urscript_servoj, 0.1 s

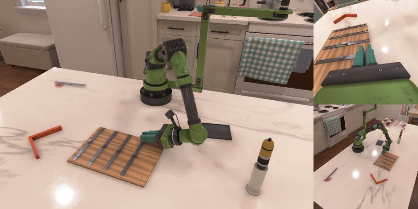R joints -32 58 8 92 -90 117 -59, 351 75 35, -5 -95 -32, -100 5 0, 10. Camera 988 351 632, -79 -28 -54, -33 95 -1
servoj([-0.5659, 1.0114, 0.1313, 1.6080, -1.5645, 2.0466, -1.0268])
rq_move(227)

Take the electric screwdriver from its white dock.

servoj([-0.5689, 0.9975, 0.1274, 1.6139, -1.5642, 2.0518, -1.0380])
rq_move(192)
